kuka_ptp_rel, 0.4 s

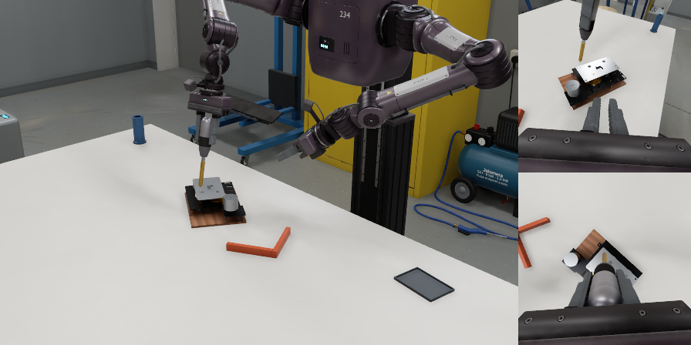R joints 110 23 -118 94 -60 5 -36, 556 -77 213, 24 7 -97, 29 -96 0, 34. L joints 80 73 -114 126 -11 1 -117, 423 87 178, 35 -75 -56, -91 -42 1, 12. Torso joints 750. Base. Camera 1534 1290 842, -60 -70 -40, -76 65 -1

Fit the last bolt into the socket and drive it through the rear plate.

R: PTP_REL {A1 -1.88, A2 -0.35, A3 -0.69, A4 -0.58, A5 1.32, A6 -1.55, A7 -0.26}
R: GRIP(0.0)
L: PTP_REL {A1 0.00, A2 0.04, A3 -0.01, A4 0.05, A5 0.01, A6 -0.02, A7 -0.03}
